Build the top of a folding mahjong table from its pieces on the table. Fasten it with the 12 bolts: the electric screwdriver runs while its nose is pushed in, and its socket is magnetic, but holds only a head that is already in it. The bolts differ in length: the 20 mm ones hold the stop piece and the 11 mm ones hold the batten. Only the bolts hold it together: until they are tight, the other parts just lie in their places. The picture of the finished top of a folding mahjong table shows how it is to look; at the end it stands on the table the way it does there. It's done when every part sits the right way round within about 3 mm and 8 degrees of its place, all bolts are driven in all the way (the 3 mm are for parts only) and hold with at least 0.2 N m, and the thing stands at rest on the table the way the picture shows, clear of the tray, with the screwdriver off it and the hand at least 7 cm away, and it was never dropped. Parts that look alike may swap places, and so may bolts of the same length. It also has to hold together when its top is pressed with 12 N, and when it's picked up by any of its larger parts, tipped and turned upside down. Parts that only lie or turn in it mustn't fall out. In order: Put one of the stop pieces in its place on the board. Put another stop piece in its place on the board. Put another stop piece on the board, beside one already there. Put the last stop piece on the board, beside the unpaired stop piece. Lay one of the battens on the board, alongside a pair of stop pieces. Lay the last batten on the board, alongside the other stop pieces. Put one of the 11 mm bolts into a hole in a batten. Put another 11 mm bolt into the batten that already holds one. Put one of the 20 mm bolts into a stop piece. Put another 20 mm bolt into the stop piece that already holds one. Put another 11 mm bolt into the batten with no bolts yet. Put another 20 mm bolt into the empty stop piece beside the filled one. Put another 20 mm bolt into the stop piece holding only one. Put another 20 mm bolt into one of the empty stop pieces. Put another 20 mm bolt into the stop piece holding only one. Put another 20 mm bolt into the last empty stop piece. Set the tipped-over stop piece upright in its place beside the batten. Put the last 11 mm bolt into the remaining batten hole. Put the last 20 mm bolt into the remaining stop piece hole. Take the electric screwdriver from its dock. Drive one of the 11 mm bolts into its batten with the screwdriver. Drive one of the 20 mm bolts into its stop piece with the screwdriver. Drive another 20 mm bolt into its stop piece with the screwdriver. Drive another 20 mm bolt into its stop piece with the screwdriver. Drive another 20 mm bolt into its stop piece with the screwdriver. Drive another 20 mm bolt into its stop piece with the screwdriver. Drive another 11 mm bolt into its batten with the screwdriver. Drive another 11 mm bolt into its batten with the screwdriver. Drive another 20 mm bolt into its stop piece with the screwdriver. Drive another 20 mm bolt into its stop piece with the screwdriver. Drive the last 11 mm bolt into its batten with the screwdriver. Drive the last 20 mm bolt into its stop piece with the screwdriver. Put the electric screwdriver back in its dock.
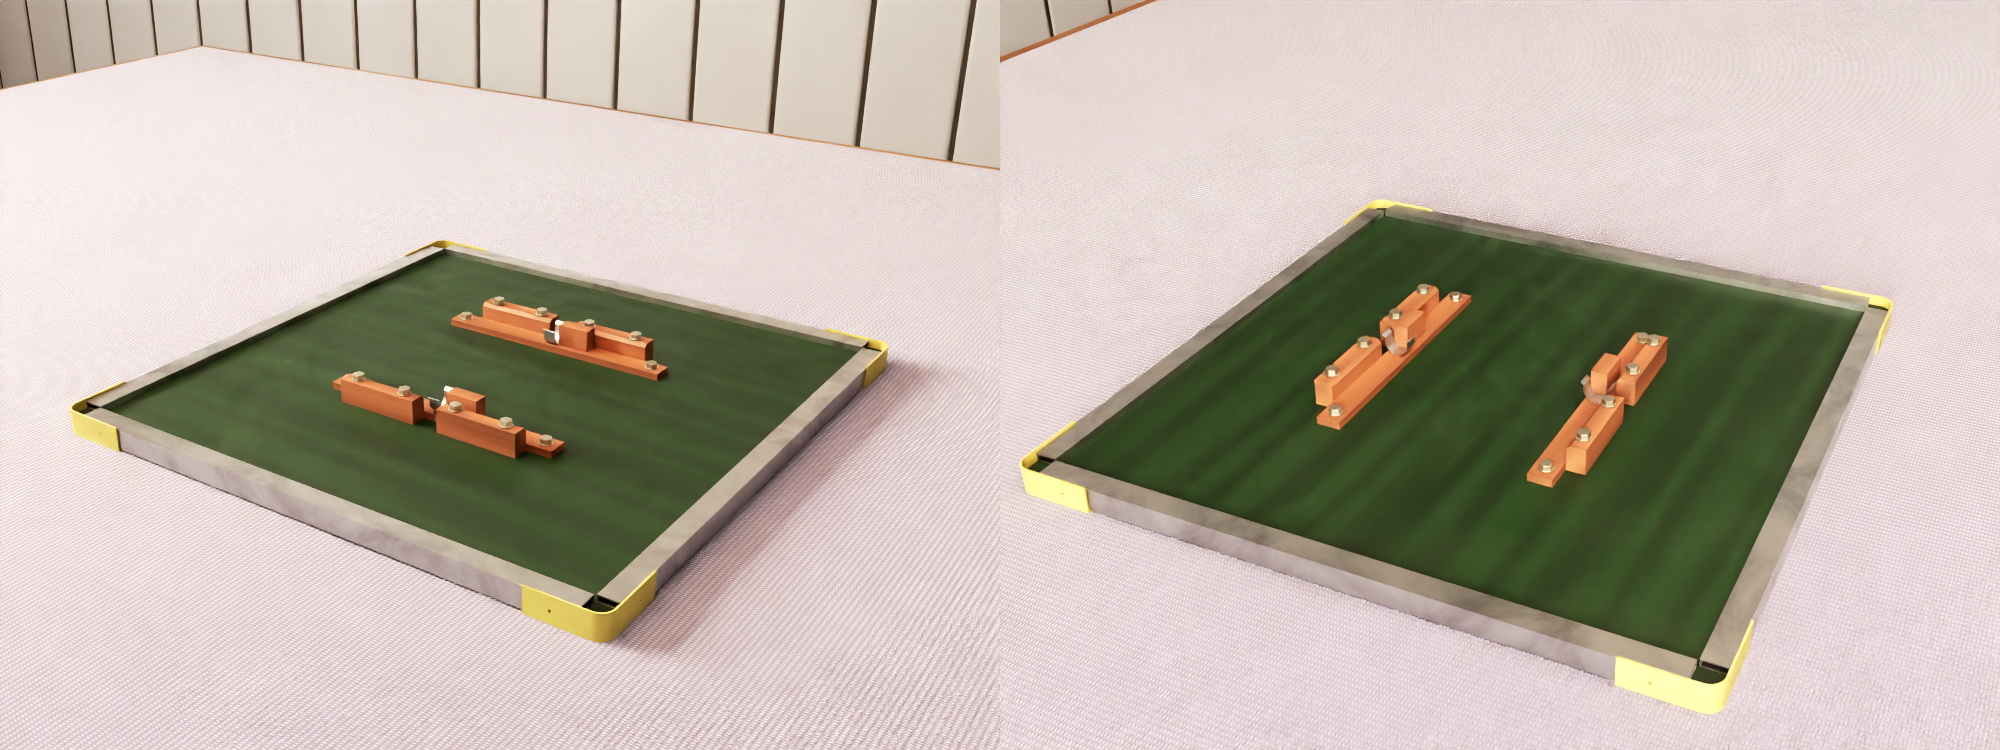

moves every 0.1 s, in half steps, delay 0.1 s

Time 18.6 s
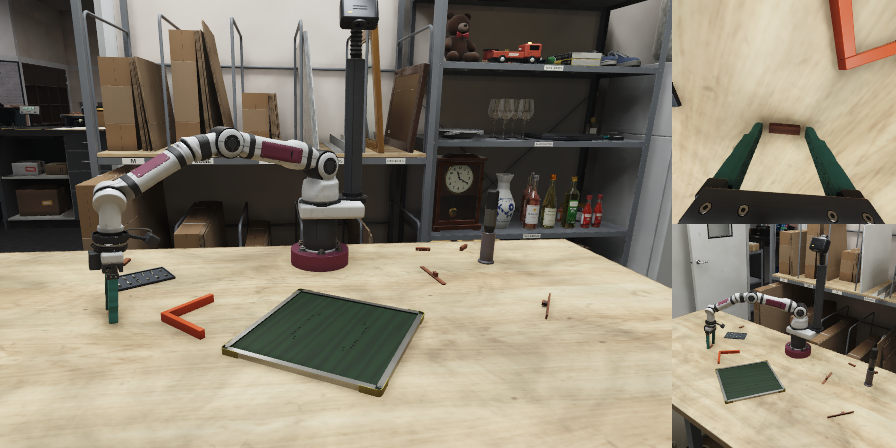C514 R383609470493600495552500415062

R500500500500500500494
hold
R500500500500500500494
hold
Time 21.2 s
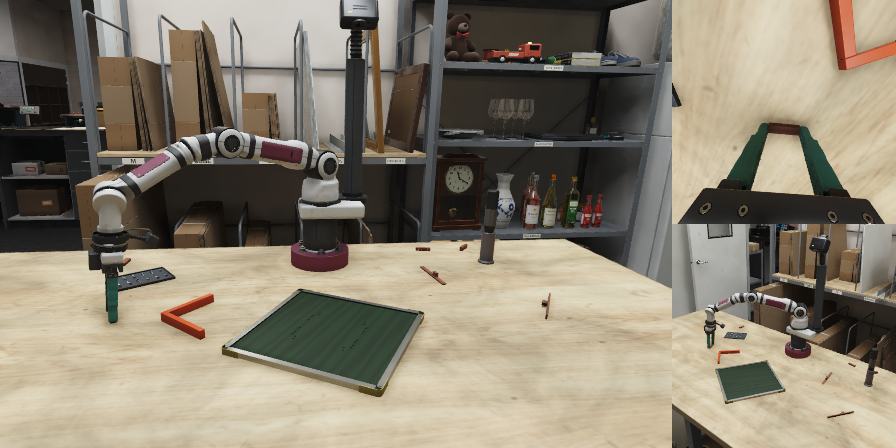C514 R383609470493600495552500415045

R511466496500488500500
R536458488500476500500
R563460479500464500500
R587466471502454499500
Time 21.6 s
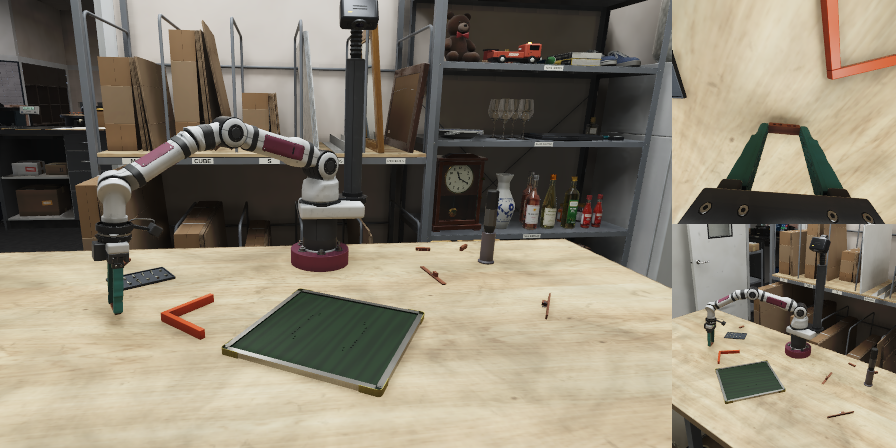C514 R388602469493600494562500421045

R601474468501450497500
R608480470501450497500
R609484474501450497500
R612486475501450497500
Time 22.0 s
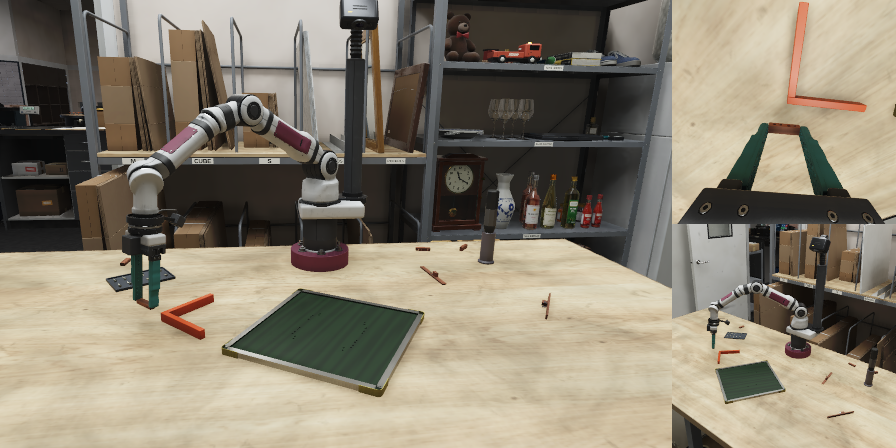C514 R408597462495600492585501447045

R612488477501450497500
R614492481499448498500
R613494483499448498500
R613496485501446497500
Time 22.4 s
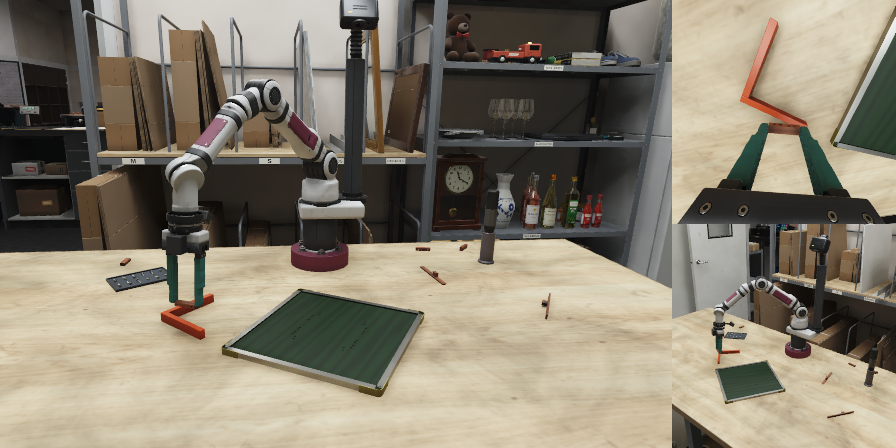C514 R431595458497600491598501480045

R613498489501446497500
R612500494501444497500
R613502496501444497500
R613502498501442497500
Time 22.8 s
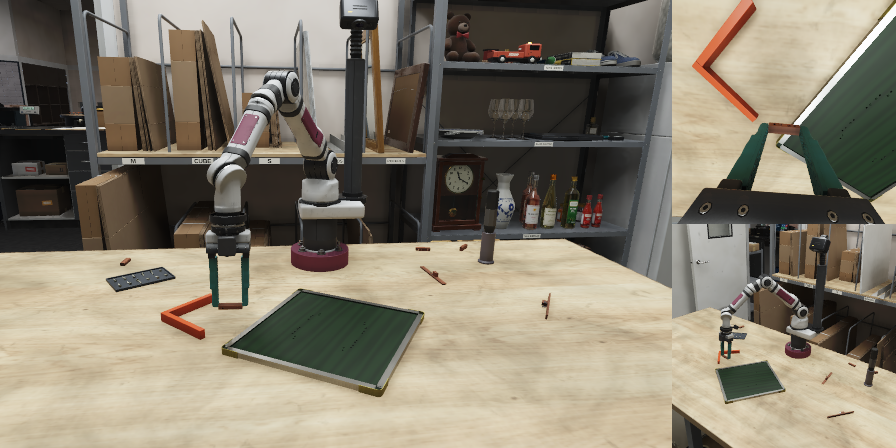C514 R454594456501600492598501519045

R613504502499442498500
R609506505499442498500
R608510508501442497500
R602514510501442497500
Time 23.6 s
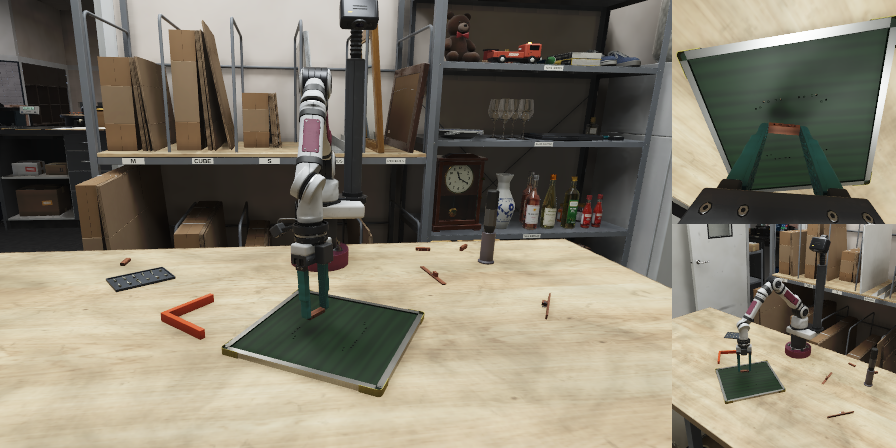C514 R495599459507600495555500584045

R534524506501470497500
R516518503501482497500
hold
hold
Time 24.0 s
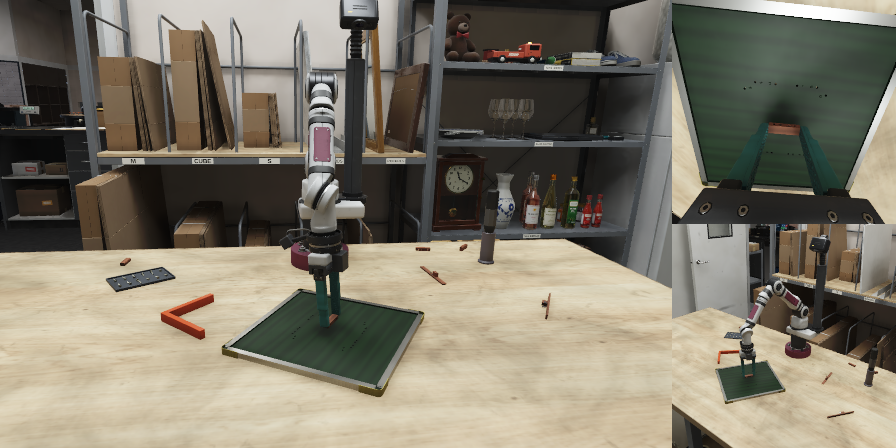C514 R501603460509600497539499592045

hold
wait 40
R502504499499500503500
R503510497
R503516495
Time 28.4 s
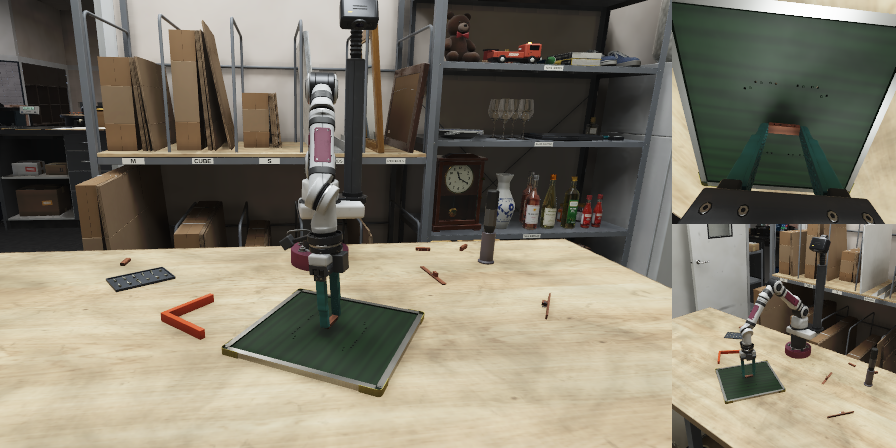C514 R501604460508600497539500592045

R501514497
R500510500
R500508500
R500508500
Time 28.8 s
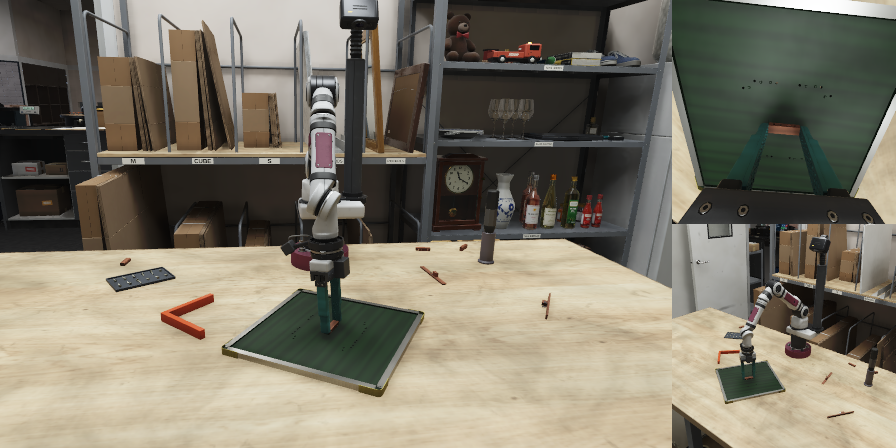C514 R501606459508600497539500592045

R500506500
hold
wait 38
R500506500501500502515
R500506500501500502505
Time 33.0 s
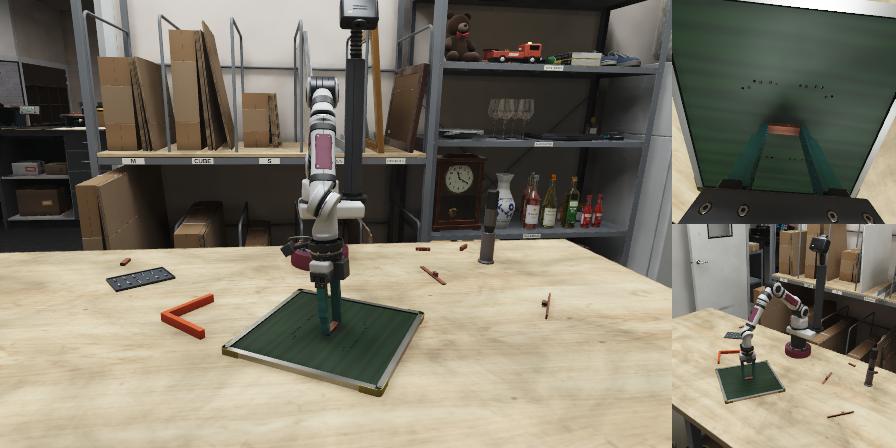C514 R501607459508600497539500592045

R500504500
hold
R500490500500502500500
R500472500500506500500
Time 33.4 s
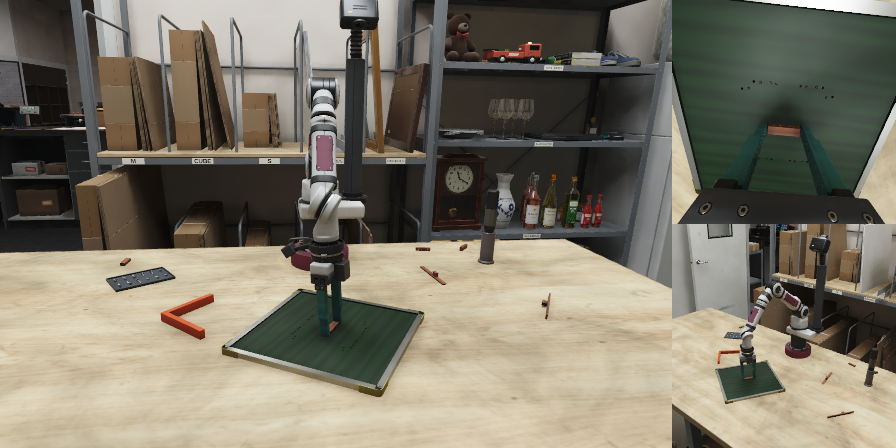C514 R501608459507600497539500592050

R500464500503520501500
R500470500506538504500
R500480500509550508500
R500484500511554509500
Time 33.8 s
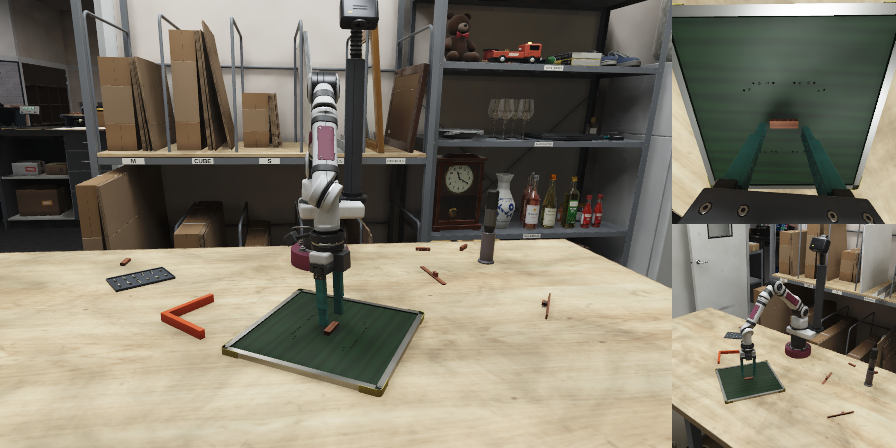C514 R501602459505600498551499586050

R500488500510554509500
R500492500508554510500
R500494500506554513505
R502494499506554513500
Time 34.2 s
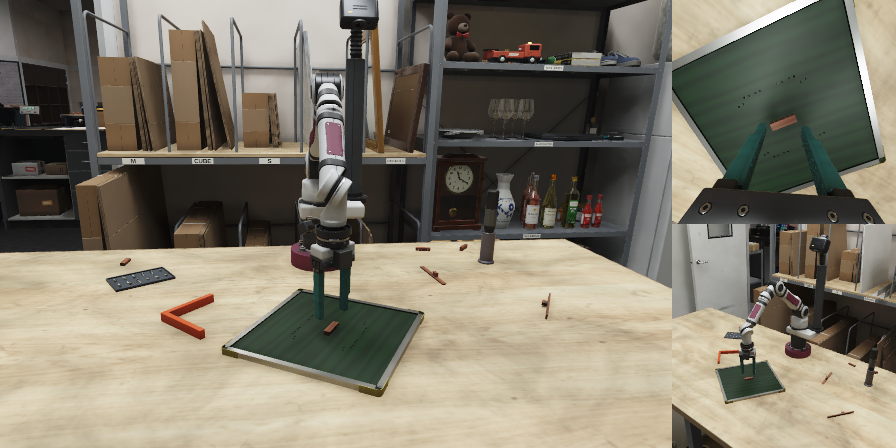C514 R501599459499600504580499560050

R502494499504554513500
R500496500503554516500
R501498502502554518500
R500498500502554518500
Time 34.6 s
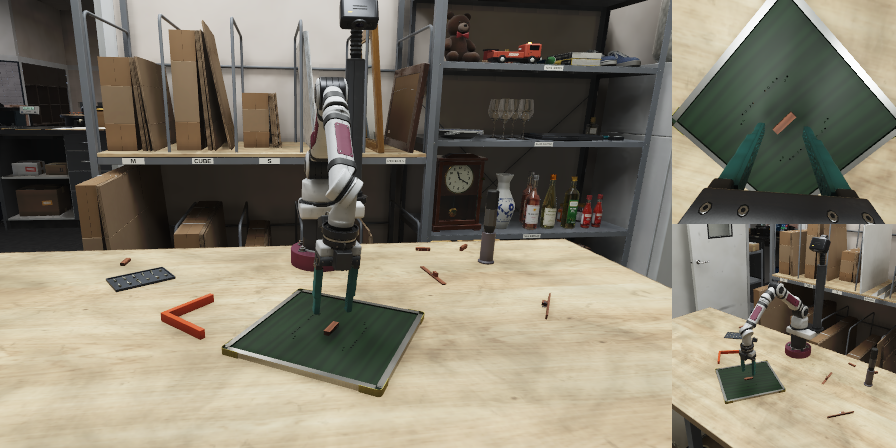C514 R501598459491599509597506525055

R500498500500554519505
R500498500498552520500
R502498499494552521500
R500500500494552521500
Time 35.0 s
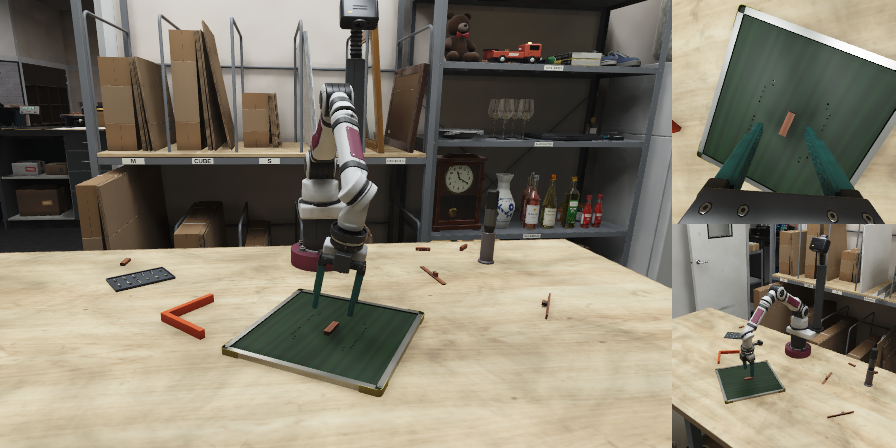C514 R501597459482597515597520487060

R500500500492552522500
R500500500491550522500
R502500499489550523504
R502502499489550523500
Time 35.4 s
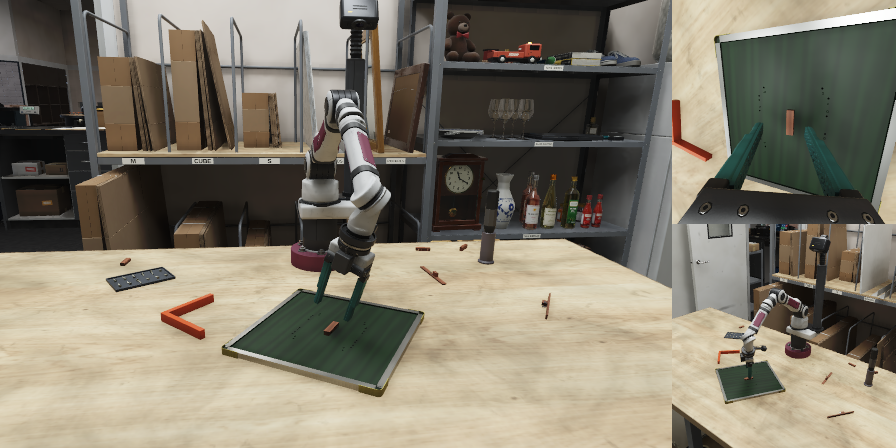C514 R501597459473595518582532452060

R500502500487548523500
R500502500486548526500
R500502500485548524497
R500504500483548525500
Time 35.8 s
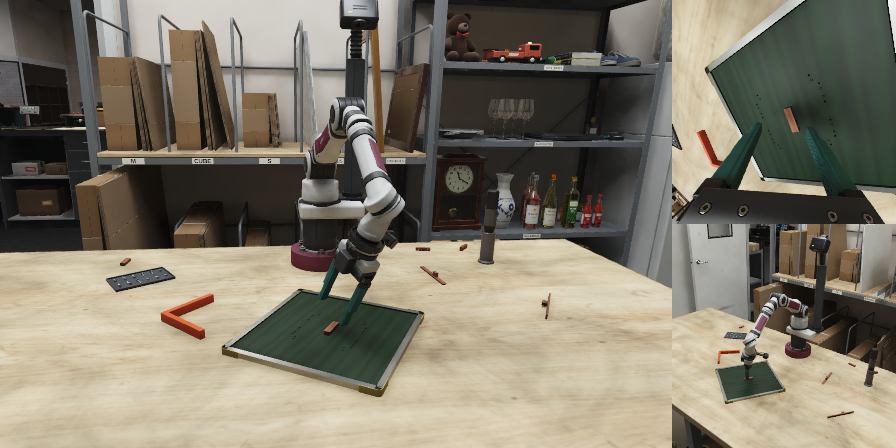C514 R502598458464591521554539425064

R500504500481546525500
R502504499479544526500
R502504499477544527500
R502506499477544525500
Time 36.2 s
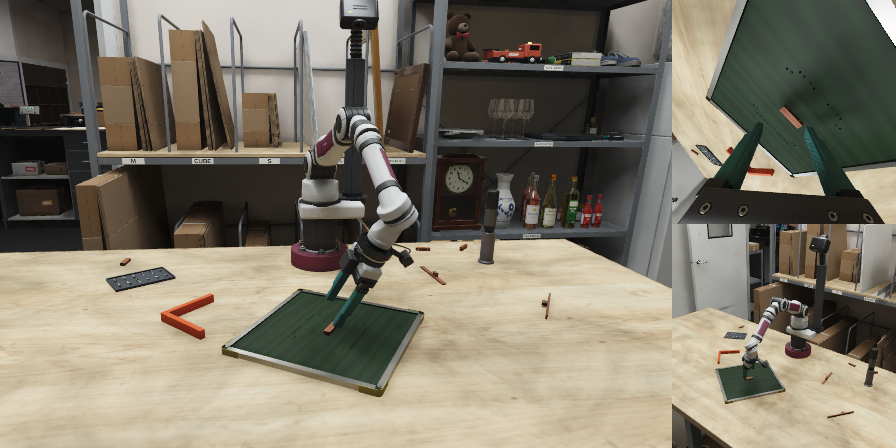C514 R502598458455586523518534408061

R500508500475544525500
R500508500475542525500
R500510500475542525500
R500512500473540526500
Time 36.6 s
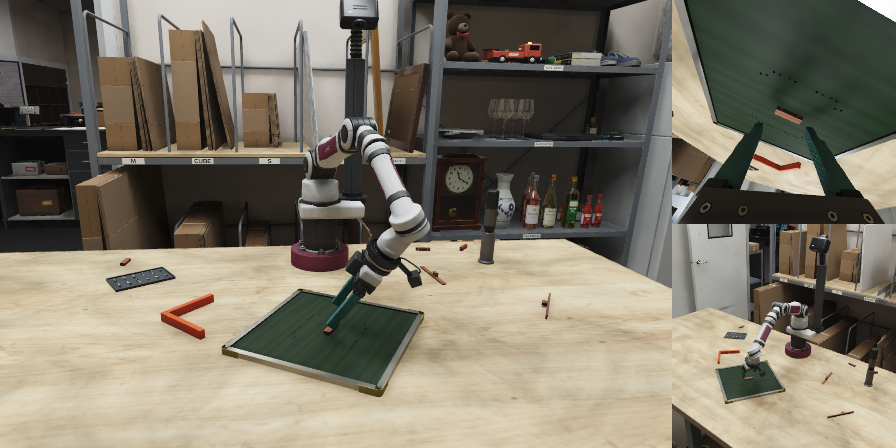C514 R502600458447581525483518403061

R500512500477530520500
R500508500489516510500
hold
hold
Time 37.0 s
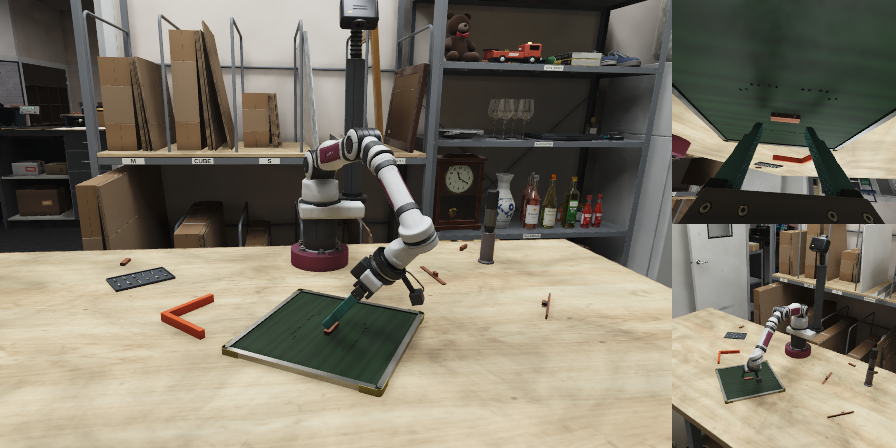C514 R502602458441577525461500408061

hold
hold
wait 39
R502508499
R501520497
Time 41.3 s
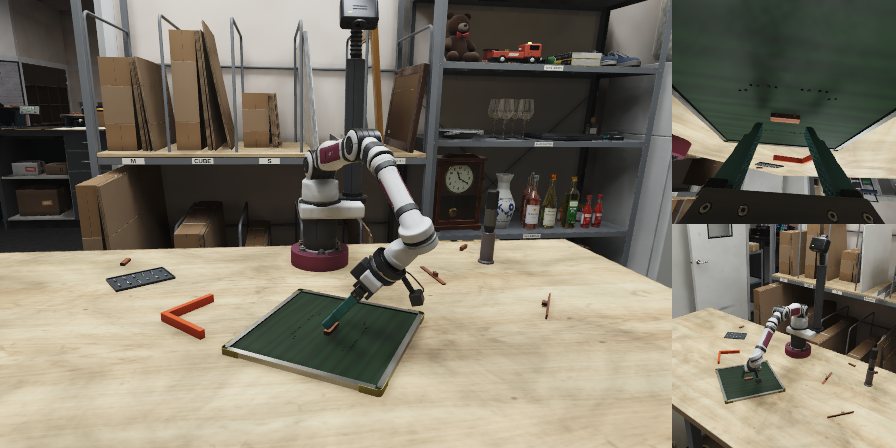C514 R502602458441577525461500408061

R501524497
R500522500
R500514500
hold
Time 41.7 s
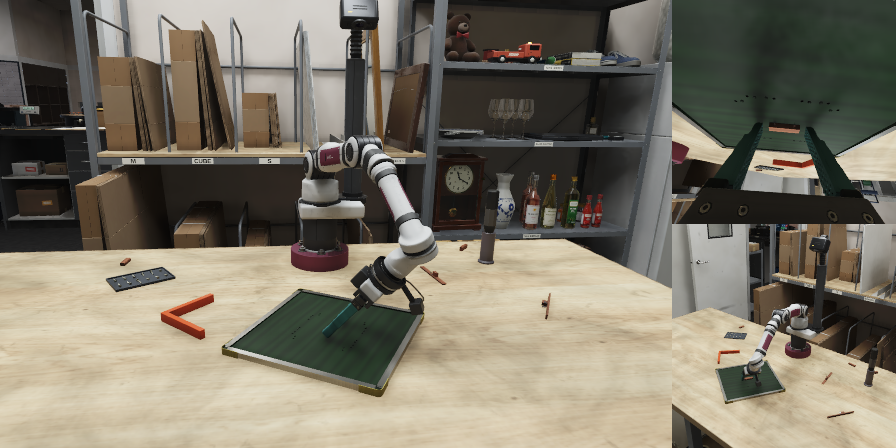C514 R502607458441577526461501408061

hold
R500500500500500500494
hold
hold
R500500500500500500494
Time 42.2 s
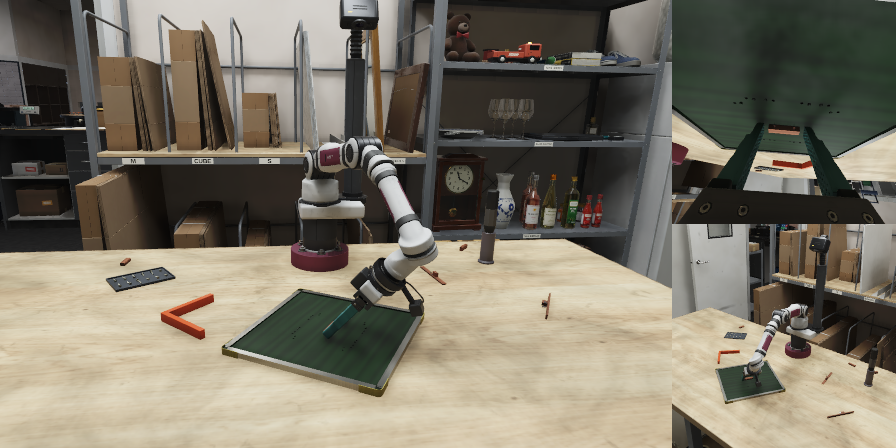C514 R502607458441577526461501408055

hold
R500500500500500500494
hold
R500500500500500500494
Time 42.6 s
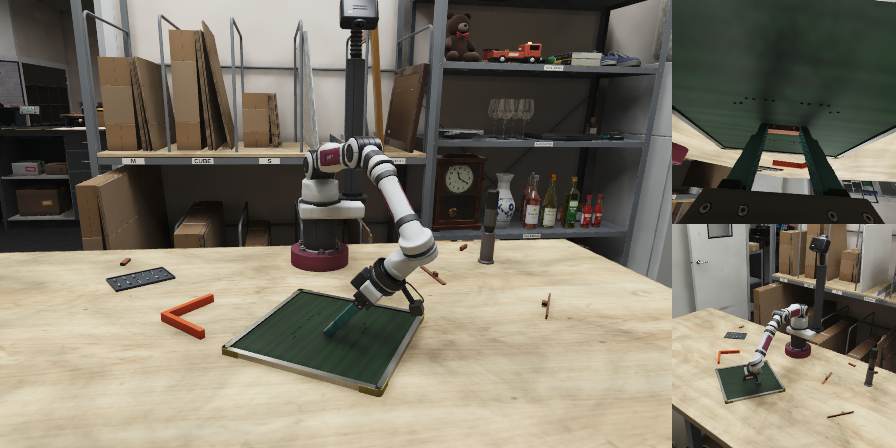C514 R502607458441577526461501408046

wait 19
R500494500501500497500
R498478501503500491500
R496466499506500479500
R490466501511502463500
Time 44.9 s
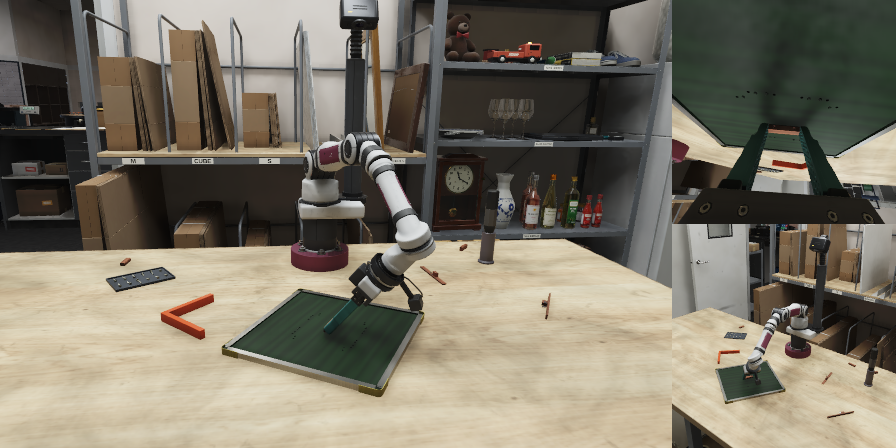C514 R502604458445579526461504408045

R485472501513502451500
R483480499513502445500
R480484498509500444500
R478488499504500444500
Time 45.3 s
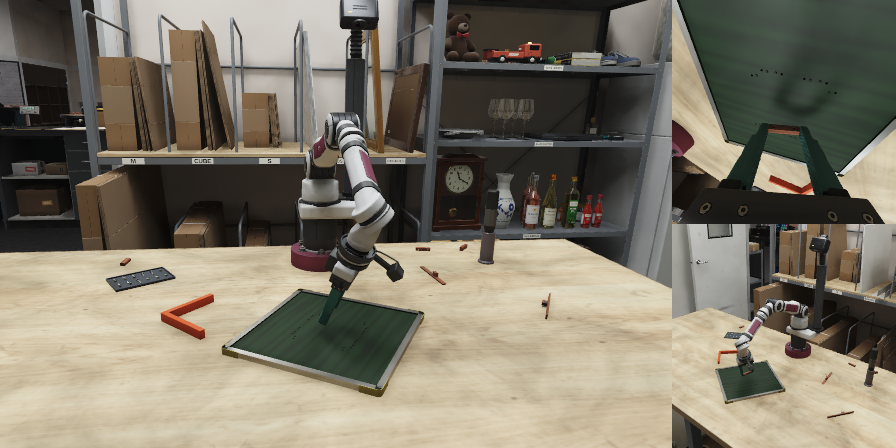C514 R499599458475591533465524409045

R478490499500502443500
R478494499496504444500
R476494498490504444500
R477496499486506446500
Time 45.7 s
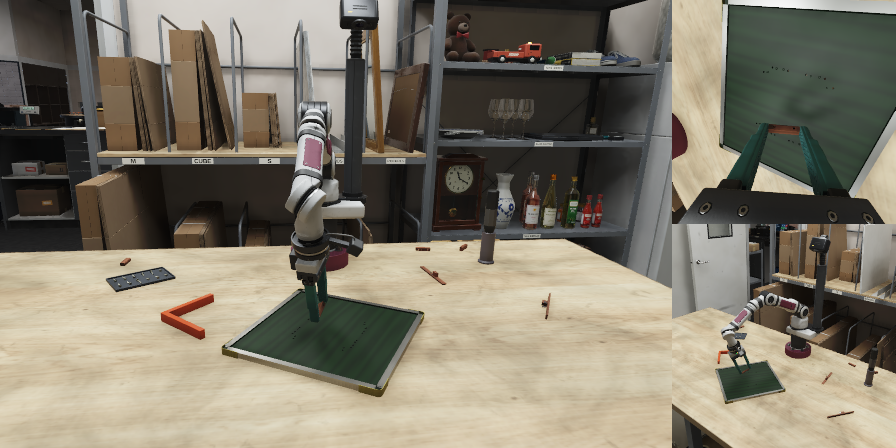C514 R494597458513594532476534409045

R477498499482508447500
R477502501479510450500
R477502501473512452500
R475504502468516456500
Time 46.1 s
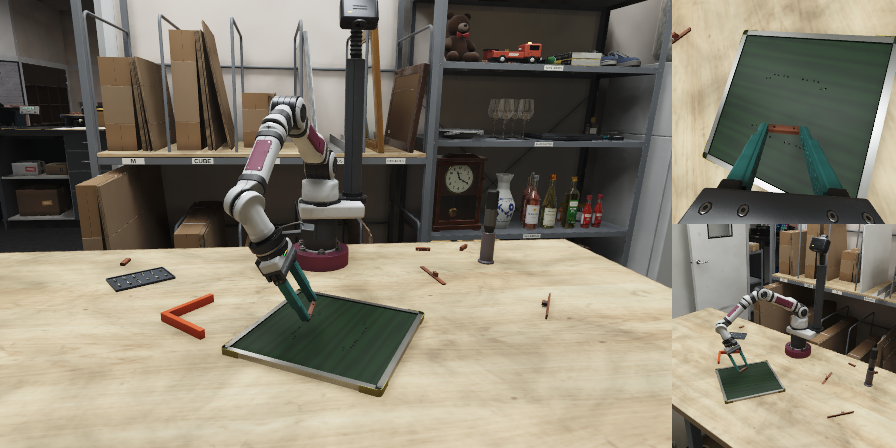C514 R489597458548586517482528406045

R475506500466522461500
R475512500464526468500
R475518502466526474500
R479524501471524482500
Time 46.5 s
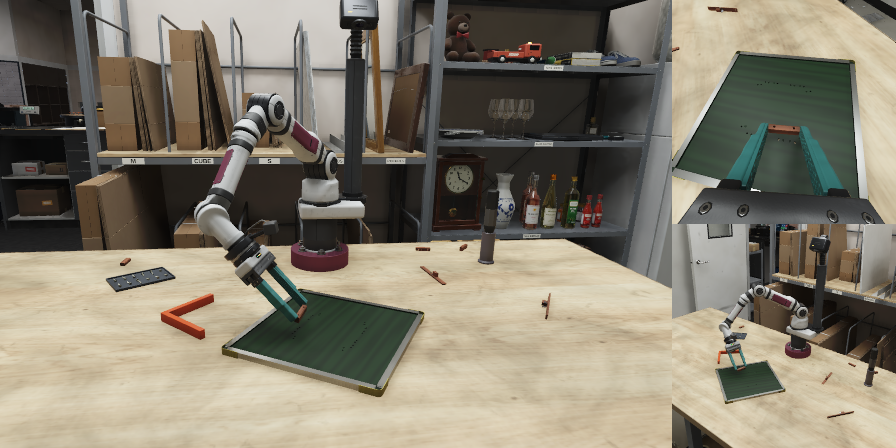C514 R484599458569571487472510404046

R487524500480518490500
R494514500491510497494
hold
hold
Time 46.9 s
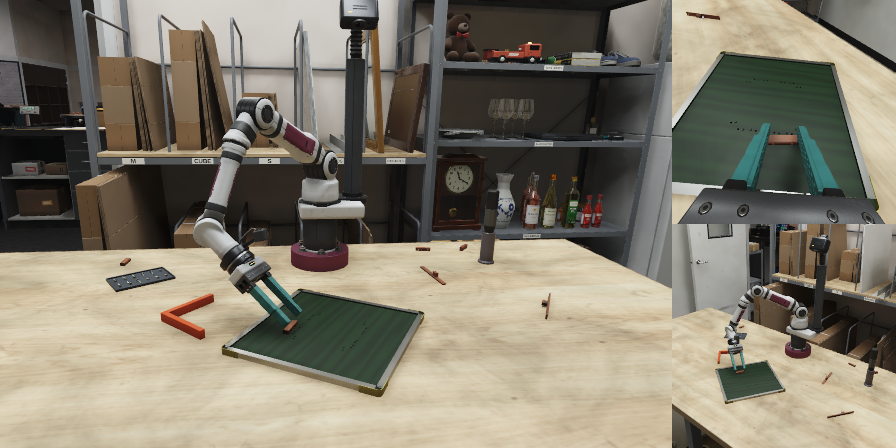C514 R481603458572564471462500407037

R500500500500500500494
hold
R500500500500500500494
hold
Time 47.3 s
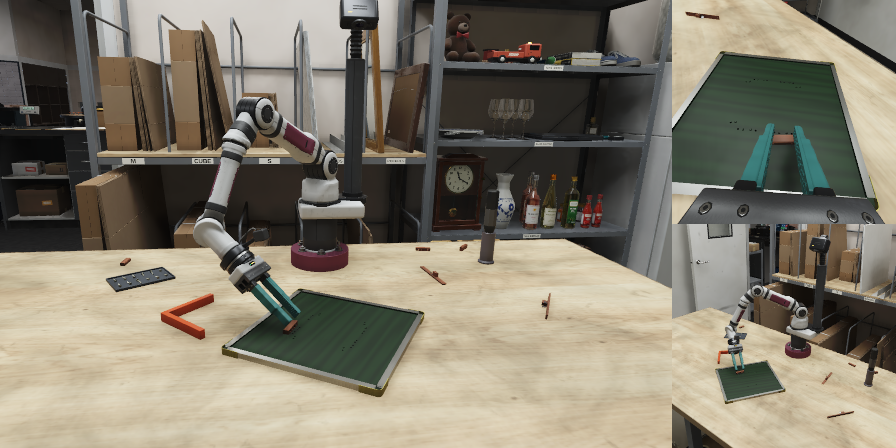C514 R481603458571564471462500407022

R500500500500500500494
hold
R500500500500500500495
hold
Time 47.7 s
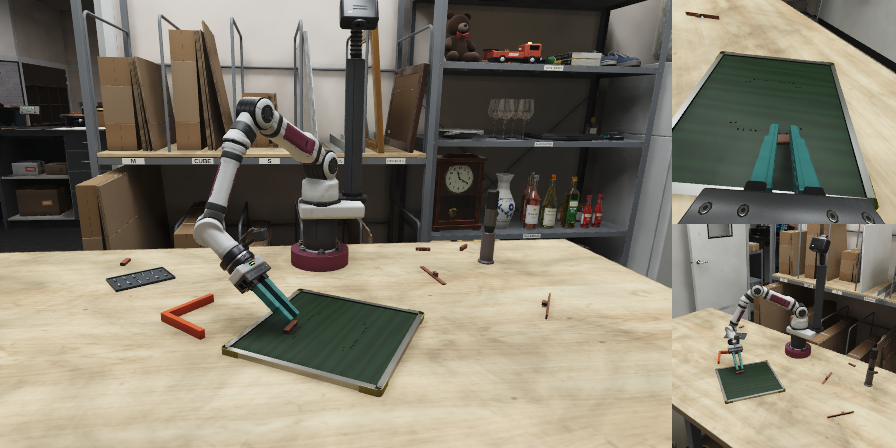C514 R481603458571564471462500407011

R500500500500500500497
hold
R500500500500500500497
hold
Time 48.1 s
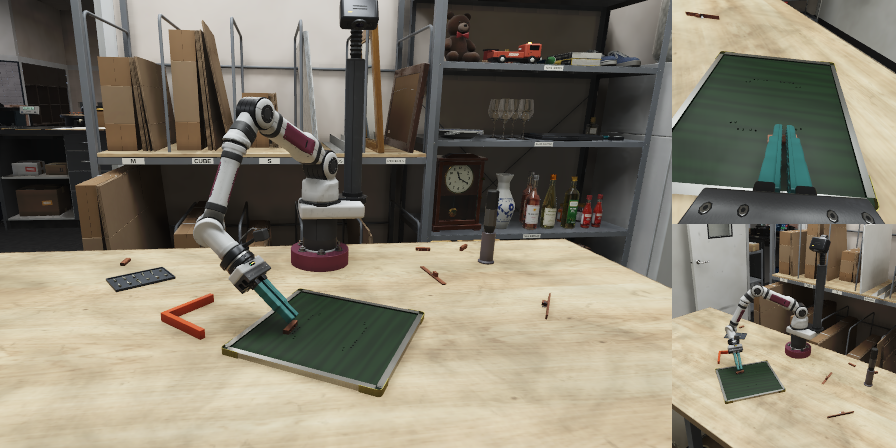C514 R481603458571564471462500407000

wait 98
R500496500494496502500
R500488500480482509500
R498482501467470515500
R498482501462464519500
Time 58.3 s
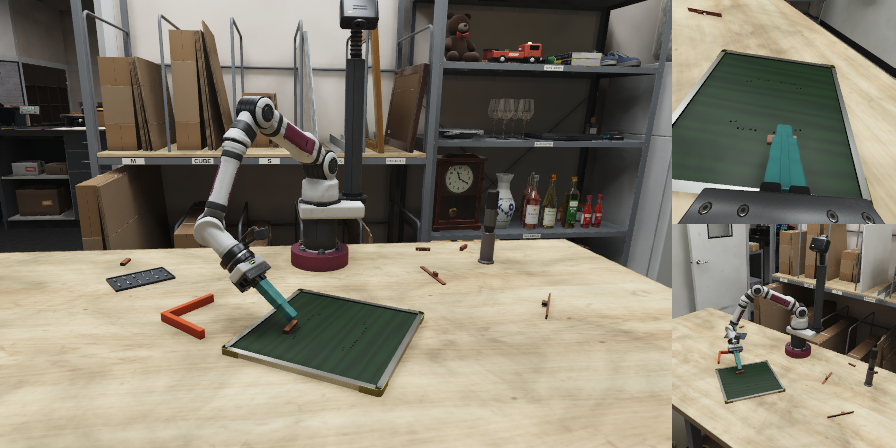C514 R481602458571564471467494406000

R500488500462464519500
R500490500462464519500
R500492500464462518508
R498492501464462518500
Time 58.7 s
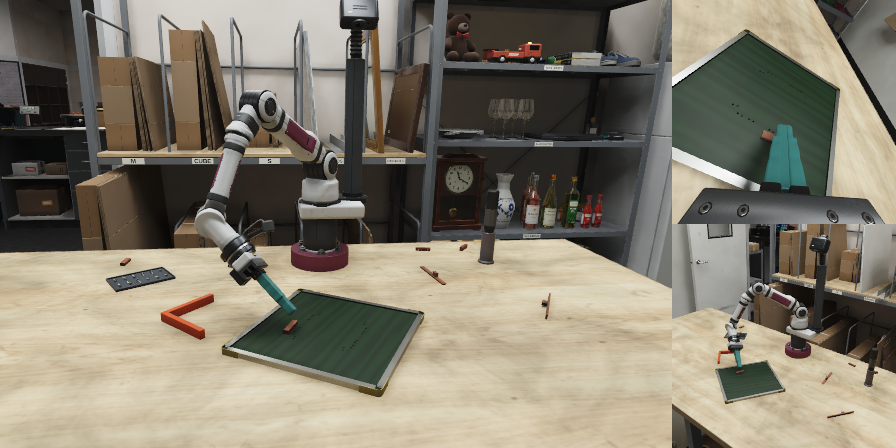C514 R481599458569566471494465407000

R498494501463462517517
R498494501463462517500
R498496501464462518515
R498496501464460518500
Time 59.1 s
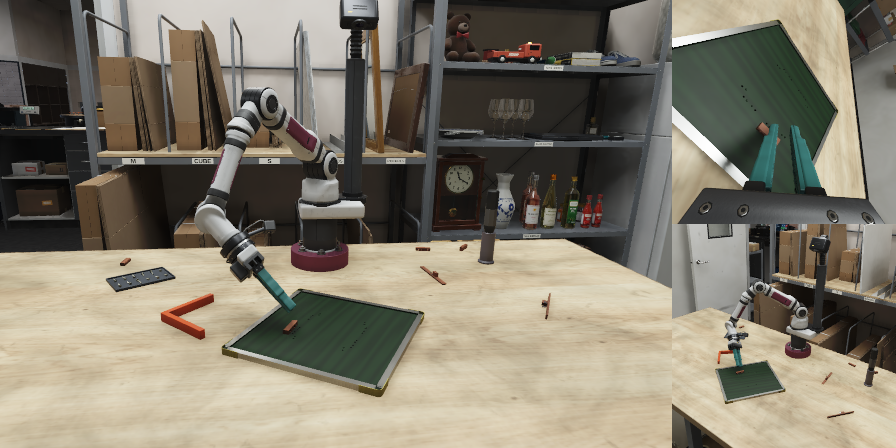C514 R481597459569567472524443421017

R501498502463460517514
R500498500463460517500
R498498501463462517512
R496498501464460518500
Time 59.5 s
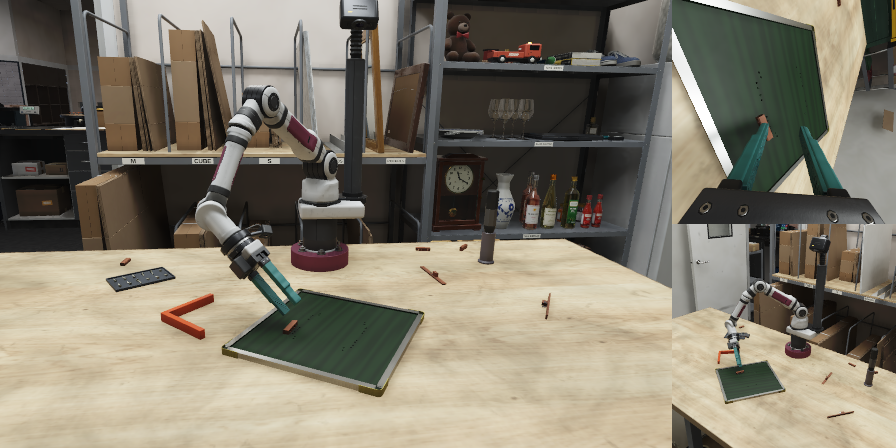C514 R481596459567569474551431449045

R498500501466460518505
R498500501465460516500
R499500503465460516500
R499500503465460516500
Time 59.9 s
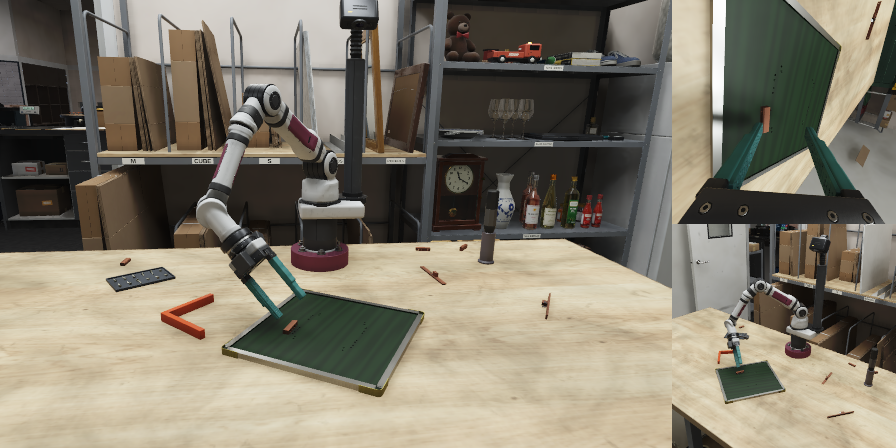C514 R480596459566571475569430484062

R500502500465460516500
R498502501465460516500
R498502501465458516500
R498502501465458516500
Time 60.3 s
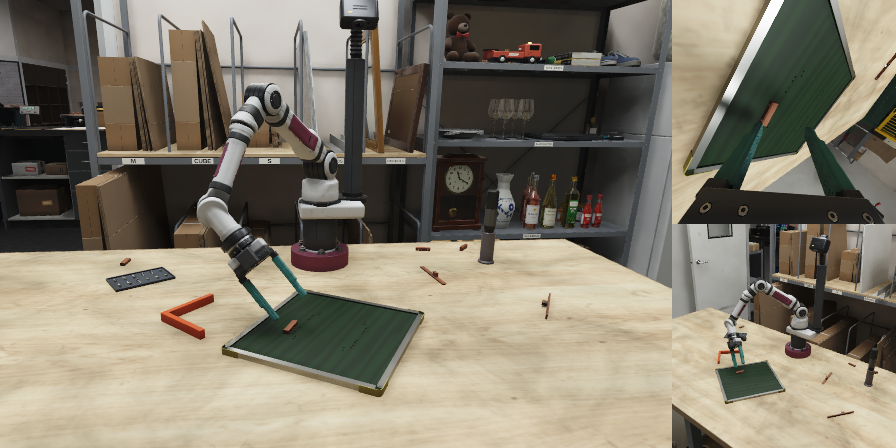C514 R480597460565572476576439523062

R498504501467458515500
R498504501467458515500
R498506501467458515500
R498506501467458515500
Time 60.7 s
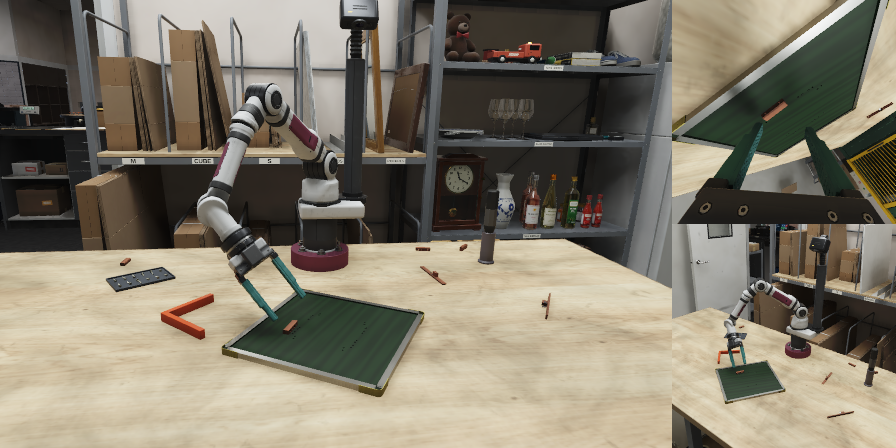C514 R480597460564574478570457558062

R498508501467458515500
R500508500467458513500
R500512500468456513500
R498516501468456513500
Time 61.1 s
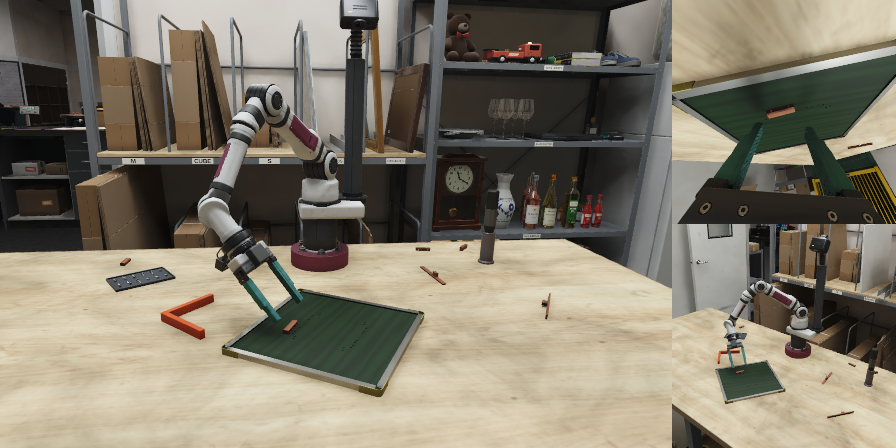C514 R479599460562575479551481584062

R498516501474464511500
R498510501485482507500
R500502500
R500498500500500500500
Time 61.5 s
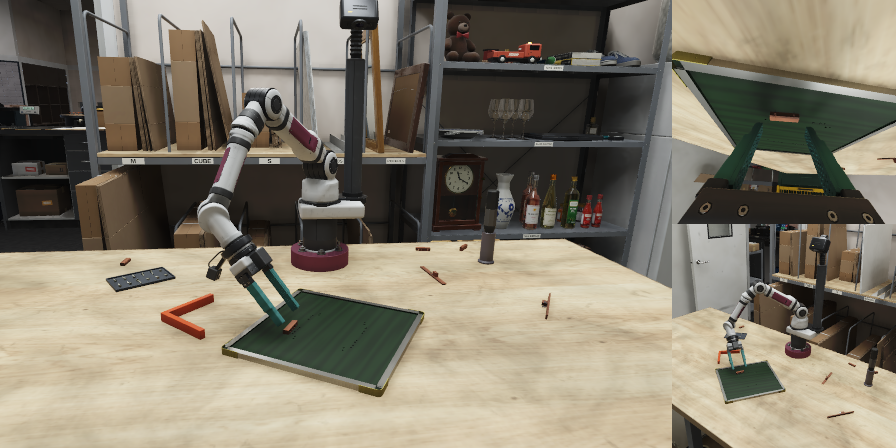C514 R479602460561577481530500595062

hold
hold
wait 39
R500502500
R500510500
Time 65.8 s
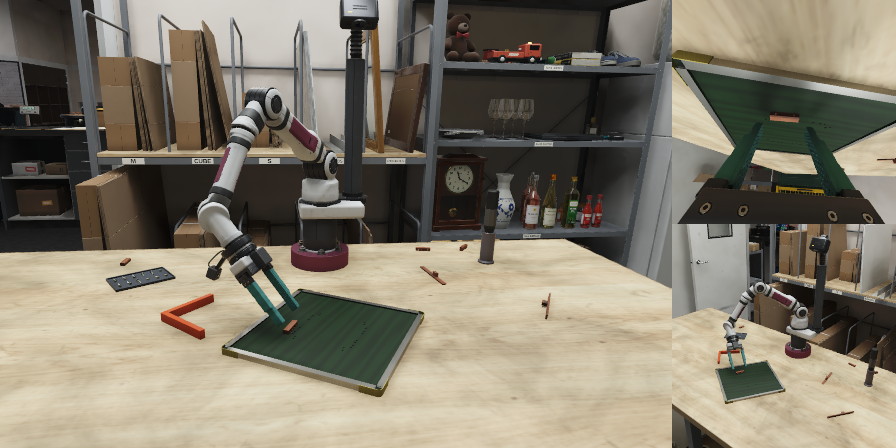C514 R479602460561577481530500595062

R500520500499502503500
R500522500
R500520500
R500514500
